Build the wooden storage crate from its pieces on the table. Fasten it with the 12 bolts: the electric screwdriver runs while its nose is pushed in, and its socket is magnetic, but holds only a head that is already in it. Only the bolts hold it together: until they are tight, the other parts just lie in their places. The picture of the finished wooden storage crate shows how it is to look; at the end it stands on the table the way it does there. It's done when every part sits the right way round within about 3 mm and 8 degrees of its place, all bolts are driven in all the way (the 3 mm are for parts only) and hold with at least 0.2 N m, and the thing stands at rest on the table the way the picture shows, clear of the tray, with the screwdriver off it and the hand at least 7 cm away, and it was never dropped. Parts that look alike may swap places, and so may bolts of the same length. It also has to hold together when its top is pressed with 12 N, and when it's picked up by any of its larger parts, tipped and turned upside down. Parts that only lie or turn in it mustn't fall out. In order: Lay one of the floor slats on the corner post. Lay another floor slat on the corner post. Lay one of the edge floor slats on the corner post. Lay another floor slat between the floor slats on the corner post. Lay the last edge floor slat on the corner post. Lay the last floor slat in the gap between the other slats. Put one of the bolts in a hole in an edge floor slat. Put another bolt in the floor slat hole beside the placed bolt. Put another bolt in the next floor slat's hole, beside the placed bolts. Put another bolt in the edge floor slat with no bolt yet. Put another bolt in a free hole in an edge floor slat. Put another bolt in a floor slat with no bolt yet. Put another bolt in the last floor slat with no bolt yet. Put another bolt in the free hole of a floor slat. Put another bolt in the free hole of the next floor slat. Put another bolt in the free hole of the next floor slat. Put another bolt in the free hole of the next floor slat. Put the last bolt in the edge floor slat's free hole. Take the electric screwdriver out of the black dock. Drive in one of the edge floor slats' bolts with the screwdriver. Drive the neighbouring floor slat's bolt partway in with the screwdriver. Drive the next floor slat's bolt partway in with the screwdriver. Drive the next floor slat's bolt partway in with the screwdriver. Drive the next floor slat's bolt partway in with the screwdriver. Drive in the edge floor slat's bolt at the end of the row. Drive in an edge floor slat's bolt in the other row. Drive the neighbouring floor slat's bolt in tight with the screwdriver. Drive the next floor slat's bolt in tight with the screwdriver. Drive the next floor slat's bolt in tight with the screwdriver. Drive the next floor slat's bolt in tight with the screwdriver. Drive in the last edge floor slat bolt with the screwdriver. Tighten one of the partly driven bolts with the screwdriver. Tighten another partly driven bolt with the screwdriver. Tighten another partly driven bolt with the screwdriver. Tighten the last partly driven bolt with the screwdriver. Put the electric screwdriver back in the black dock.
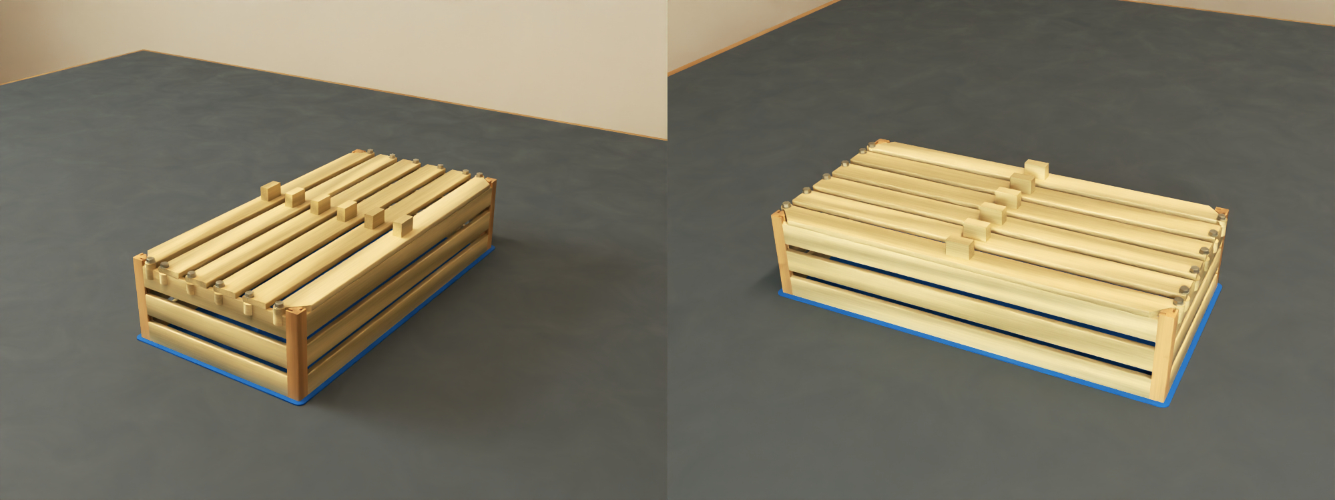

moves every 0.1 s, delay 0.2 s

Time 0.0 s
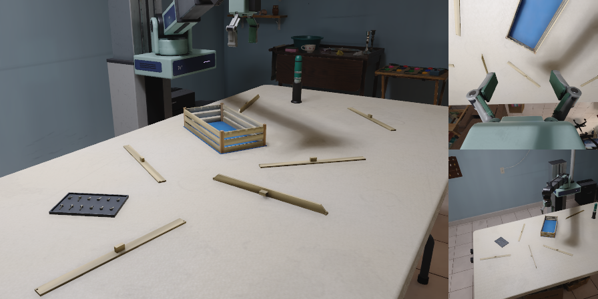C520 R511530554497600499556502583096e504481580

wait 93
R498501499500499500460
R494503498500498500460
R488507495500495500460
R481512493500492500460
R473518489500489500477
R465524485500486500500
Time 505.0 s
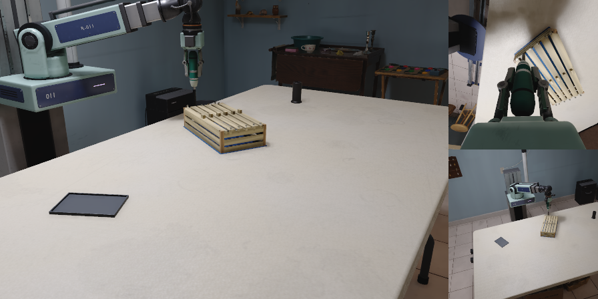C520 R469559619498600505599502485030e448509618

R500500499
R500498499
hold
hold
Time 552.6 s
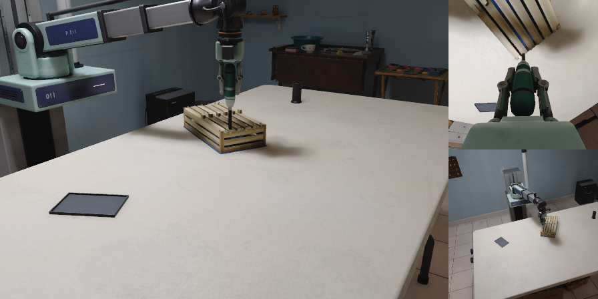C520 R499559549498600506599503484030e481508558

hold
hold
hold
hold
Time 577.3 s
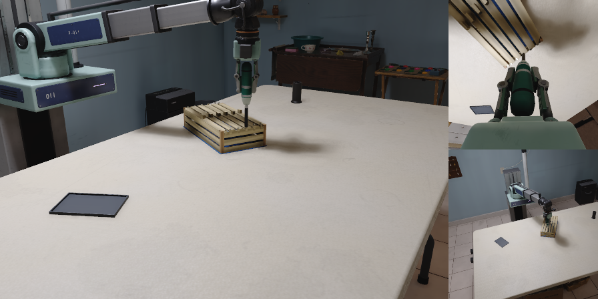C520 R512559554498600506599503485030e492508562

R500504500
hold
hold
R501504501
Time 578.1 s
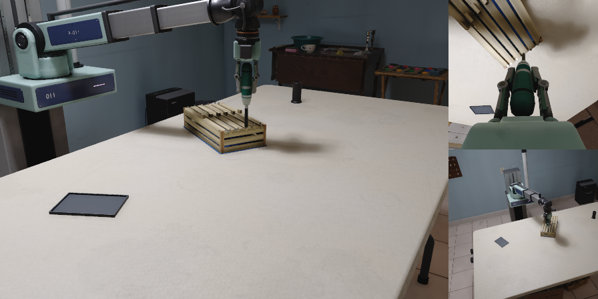C520 R512560555498600506599503485030e493508562

hold
hold
hold
hold
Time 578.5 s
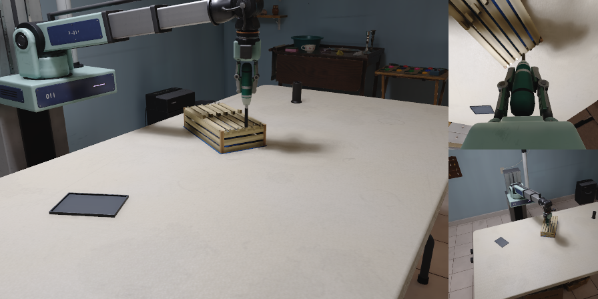C520 R512560555498600506599503485030e493508562

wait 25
R504502505496500502500
R509500512490500507500
R513500518484500511500
R514502520481500512500
R514505521481500512500
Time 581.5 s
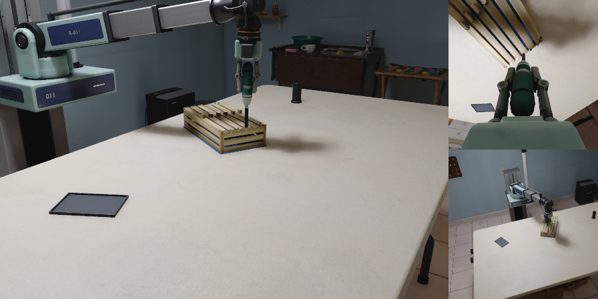C520 R513559557493600499599507484030e498508570

R514506521480500512500
R512505517484500510500
R507502510490500506500
R502496502499500500500
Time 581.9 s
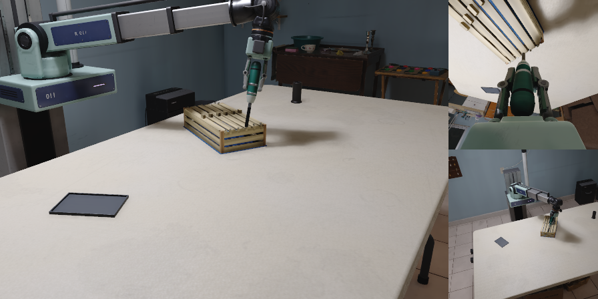C520 R518560565477594475596519481030e511512587

R497491496505500496500
R495488493508500494500
R495487492510499493500
R497489493511499492500
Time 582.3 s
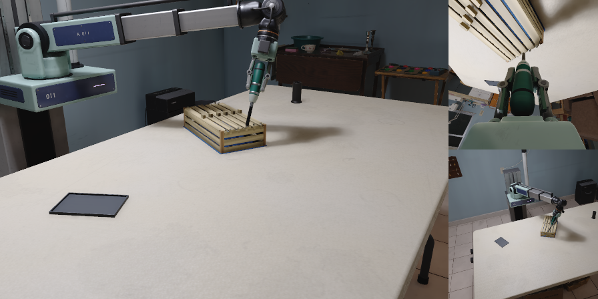C520 R519559565476594474596519481030e509510585

R498490493512499490500
R499492493512500490500
R499494493511500490500
R499496494510500491500
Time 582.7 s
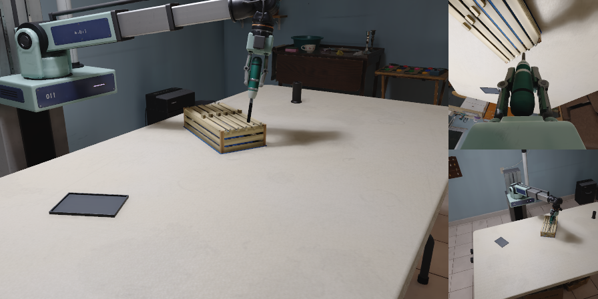C520 R518555562486598486598511484030e503505577

R499497495508500493500
R499499496507500494500
R500501497505500496500
R499502497503500497500
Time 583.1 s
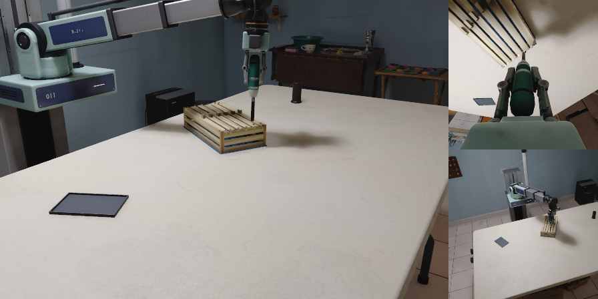C520 R517555560496600498599503484030e498504570

R499503498
hold
R500502500
R500502500
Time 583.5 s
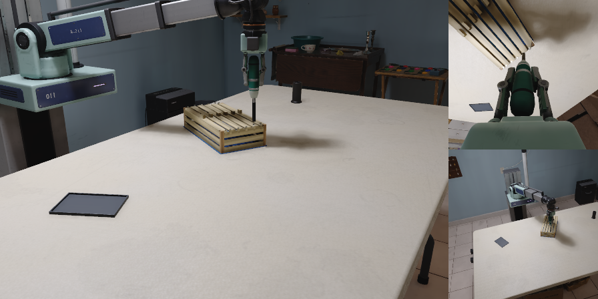C520 R517556559500600501599500485030e496505568

hold
hold
hold
hold
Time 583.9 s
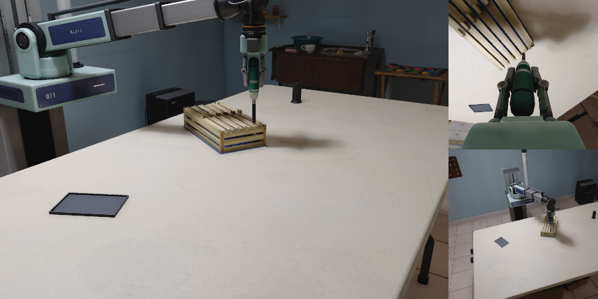C520 R517557559500600501599500485030e496505568

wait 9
R500500500
R500502500
R500503500
R500504500
R500504500
R500504500
